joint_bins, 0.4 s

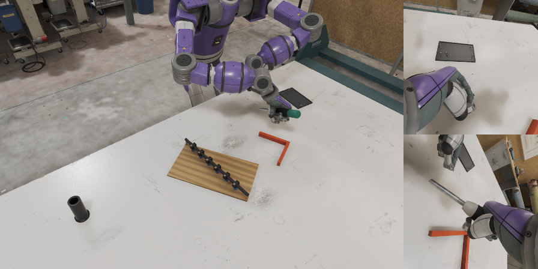R joints 100 37 -79 92 67 -54 -38, 603 -84 834, 43 -23 -87, 12 97 -20, 0, tips 35 64 103, 20 37 68, 6 36 68, -9 34 61. L joints 115 15 -116 117 50 -93 -135, 464 24 798, 64 -32 -70, 6 -88 46, 0, tips 18 -41 106, 20 -53 107, 7 -45 63, -10 -43 56. Torso joints 371. Base. Camera 1149 -800 1596, -61 39 -69, 53 85 1

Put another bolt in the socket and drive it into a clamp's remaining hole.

116 98 140 80 184 138 60 0 128 128 128 127 128 128 128 128 128 128 128 128 121 107 115 135 99 117 143 0 128 128 128 128 128 128 128 128 128 128 128 128 128 128 128 128
